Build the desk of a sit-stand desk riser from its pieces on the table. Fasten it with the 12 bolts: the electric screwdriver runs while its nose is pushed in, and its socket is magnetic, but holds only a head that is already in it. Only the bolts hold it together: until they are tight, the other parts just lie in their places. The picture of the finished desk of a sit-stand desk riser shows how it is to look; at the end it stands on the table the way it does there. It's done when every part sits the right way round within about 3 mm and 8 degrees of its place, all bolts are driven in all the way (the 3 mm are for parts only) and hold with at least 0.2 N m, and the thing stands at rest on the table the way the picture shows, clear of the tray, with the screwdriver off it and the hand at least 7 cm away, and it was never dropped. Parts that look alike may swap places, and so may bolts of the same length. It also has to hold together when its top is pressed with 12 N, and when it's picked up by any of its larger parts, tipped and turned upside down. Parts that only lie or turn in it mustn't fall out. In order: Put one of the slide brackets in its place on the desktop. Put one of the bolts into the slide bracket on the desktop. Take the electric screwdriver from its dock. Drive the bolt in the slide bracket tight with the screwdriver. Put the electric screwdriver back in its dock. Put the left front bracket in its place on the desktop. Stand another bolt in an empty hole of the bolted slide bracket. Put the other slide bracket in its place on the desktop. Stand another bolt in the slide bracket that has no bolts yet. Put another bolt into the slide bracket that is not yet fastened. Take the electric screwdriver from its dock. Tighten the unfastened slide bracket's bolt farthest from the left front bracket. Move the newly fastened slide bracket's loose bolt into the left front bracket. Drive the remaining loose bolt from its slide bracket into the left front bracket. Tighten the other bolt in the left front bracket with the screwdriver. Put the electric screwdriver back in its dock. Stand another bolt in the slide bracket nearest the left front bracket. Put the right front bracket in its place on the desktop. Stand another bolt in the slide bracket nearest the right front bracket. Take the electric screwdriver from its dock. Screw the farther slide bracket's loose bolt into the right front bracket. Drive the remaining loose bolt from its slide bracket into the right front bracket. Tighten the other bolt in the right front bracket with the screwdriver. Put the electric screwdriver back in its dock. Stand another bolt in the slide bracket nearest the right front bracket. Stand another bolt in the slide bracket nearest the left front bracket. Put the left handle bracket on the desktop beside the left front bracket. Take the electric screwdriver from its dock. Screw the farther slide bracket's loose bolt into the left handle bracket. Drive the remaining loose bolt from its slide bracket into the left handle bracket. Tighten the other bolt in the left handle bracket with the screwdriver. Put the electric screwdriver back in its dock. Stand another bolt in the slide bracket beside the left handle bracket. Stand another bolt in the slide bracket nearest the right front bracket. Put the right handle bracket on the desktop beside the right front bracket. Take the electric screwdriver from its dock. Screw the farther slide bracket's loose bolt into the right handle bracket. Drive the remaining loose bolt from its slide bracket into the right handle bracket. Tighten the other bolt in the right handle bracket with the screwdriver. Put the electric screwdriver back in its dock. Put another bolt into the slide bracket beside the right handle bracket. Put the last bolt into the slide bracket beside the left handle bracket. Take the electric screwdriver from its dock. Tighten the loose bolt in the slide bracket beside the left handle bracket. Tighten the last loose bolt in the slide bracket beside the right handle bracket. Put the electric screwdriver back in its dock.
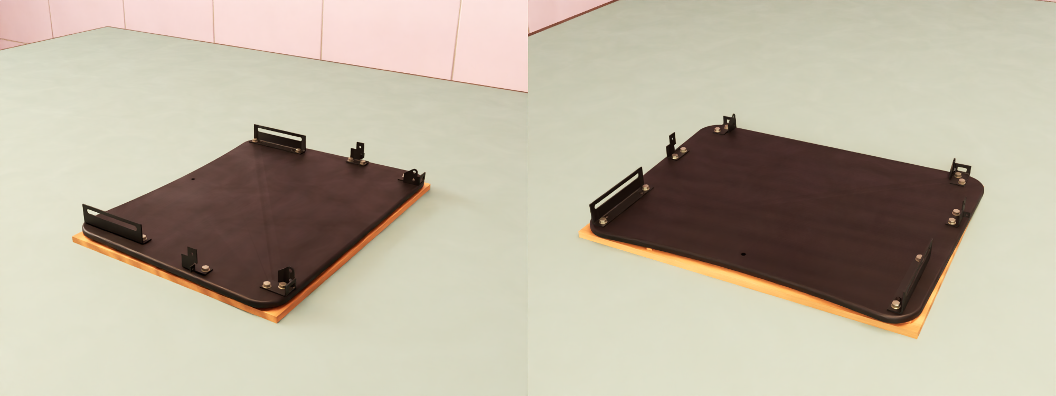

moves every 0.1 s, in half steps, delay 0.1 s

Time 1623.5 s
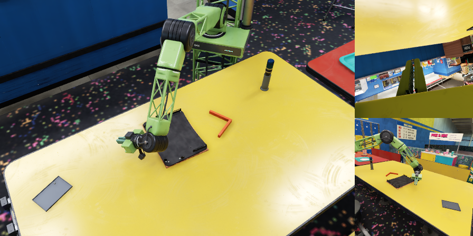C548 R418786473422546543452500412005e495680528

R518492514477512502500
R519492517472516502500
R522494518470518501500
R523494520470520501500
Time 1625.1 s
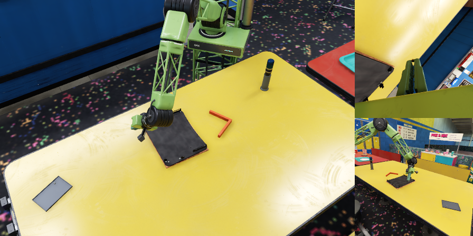C548 R436782489440572536420443480005e499653541

R521500516477528502500
R521498516477528502500
R522500518476528500500
R521500521476528500500
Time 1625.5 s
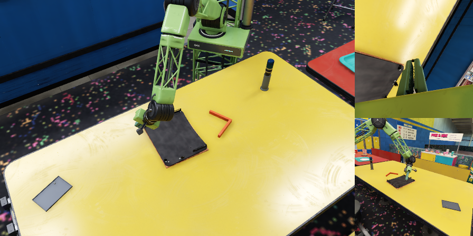C548 R441782492446577534420440508005e500648544

R522500518479530501500
R523502516479530501500
R523502516479530501500
R522500518480532501500
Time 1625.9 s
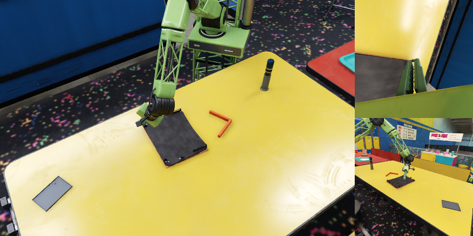C548 R445782496452582531426443535005e500643547

R522502518480532501500
R520504519480532501500
R520504519480532501500
R522504518482532500500
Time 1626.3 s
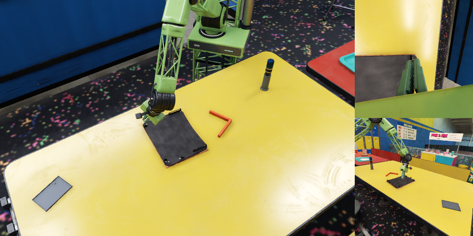C548 R450782500458586529438450560005e501639550

R523504516483532501500
R521504516483534501500
R522504518483534501500
R520504519484534499500
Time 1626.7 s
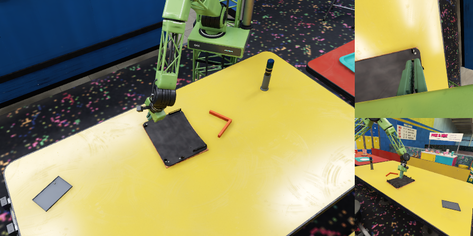C548 R455783504464589527456458580005e501636553

R521506516484534499500
R519506517485534501500
R519504517486534502500
R519504517487534500500
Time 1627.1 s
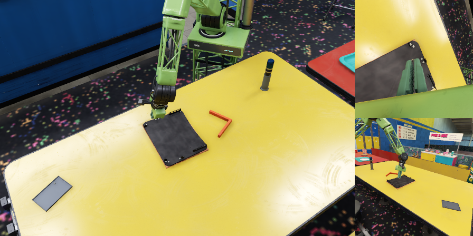C548 R460785507470592524479469593005e501633555

R520506519487534500500
R520508519487534500500
R521508516487536500500
R521510516489536501500
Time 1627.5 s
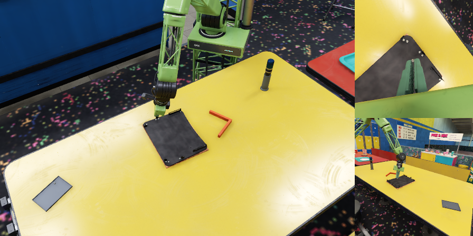C548 R464786511475594522504479598005e501630557

R523510516489536501500
R523510516489536501500
R521510516488536499500
R519510517490536498500
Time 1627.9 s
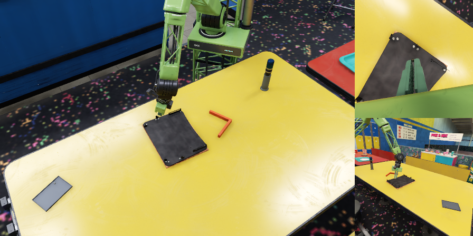C548 R469788514480596520531487594005e502629559

R519510517491536500500
R519510517491536500500
R519512517493536499500
R519512517493536499500
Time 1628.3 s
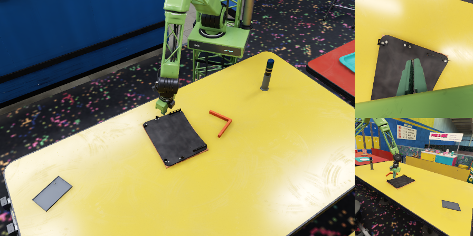C548 R473790518485597517555494583005e502628560

R521512516494536501500
R519512517494536501500
R520512515493536499500
R520512515493534499500
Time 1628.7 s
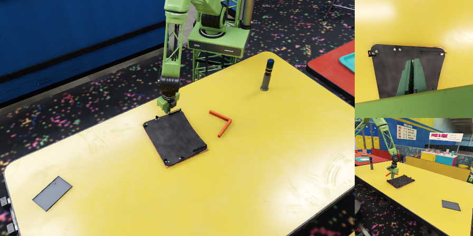C548 R477793521489598516576498565005e502627560

R518512514496530500500
R512514512498524501500
R508518507498516501500
R504516503500508500500
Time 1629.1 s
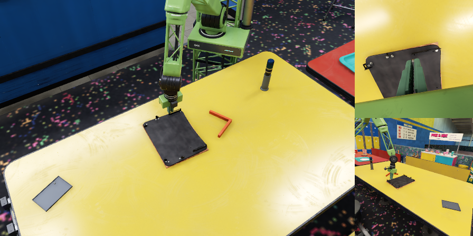C548 R481796524493599514588500547005e502628560

R502510499
hold
hold
hold
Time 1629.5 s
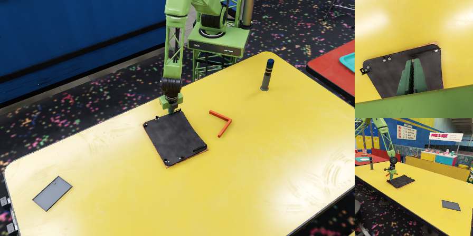C548 R482798525493599515590500543005e501629558

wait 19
R498504501
R498510501
R498512501
R500510500
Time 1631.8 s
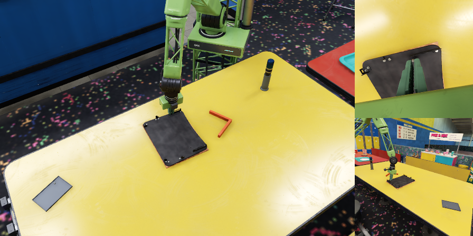C548 R481799525493599515590500543005e501630558

R500510500
R499510498
R500510500
R500510500
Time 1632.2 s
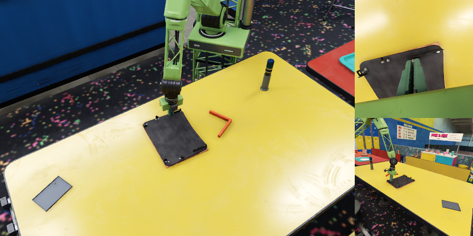C548 R481801525493599515590500543005e500632557

R500512500
R500510500
R498506501
R498502501
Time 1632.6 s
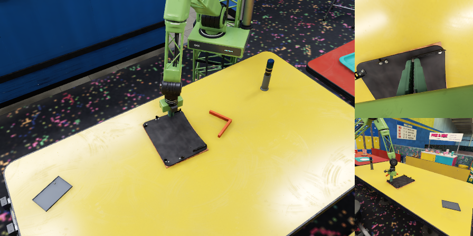C548 R481803525493599515590500543005e500633555

hold
R499500498
hold
R502500499
